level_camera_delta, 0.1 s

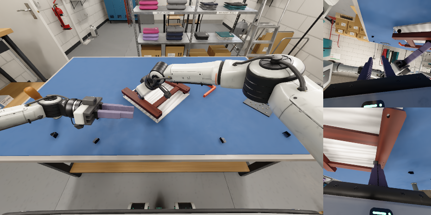R -116 445 476, -43 82 39, -66 1 -75, 1. L -121 349 284, 98 20 7, -14 34 93, 34. Base. Camera 525, 0 75 66, 100 0 0

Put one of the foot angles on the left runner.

R500501500500500500511 L500500500
